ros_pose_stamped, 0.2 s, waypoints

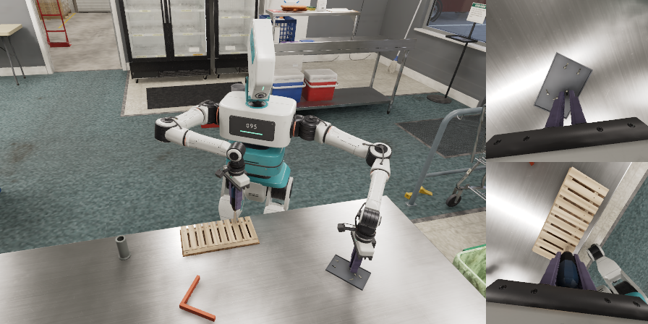R 365 0 137, 0 0 -100, -64 -77 0, 30. L 445 508 19, 0 0 -100, -97 -23 0, 13. Base. Camera 1360 302 1035, -80 -22 -55, -28 96 3
right_pose: {position: {x: 0.3650, y: 0.0001, z: 0.1371}, orientation: {x: -0.940, y: 0.342, z: -0.001, w: 0.000}}
right_gripper: {position: 0.0303}
left_pose: {position: {x: 0.4451, y: 0.5082, z: 0.0186}, orientation: {x: 0.785, y: -0.620, z: 0.000, w: 0.001}}
left_gripper: {position: 0.0129}
base: {forward: 0.0000, left: 0.0000, turn_left: 0.000}

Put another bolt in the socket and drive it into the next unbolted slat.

right_pose: {position: {x: 0.3649, y: 0.0000, z: 0.1338}, orientation: {x: -0.941, y: 0.340, z: -0.002, w: -0.001}}
right_gripper: {position: 0.0000}
left_pose: {position: {x: 0.4440, y: 0.5131, z: 0.0148}, orientation: {x: 0.788, y: -0.615, z: 0.001, w: 0.000}}
base: {forward: 0.0000, left: 0.0001, turn_left: 0.000}
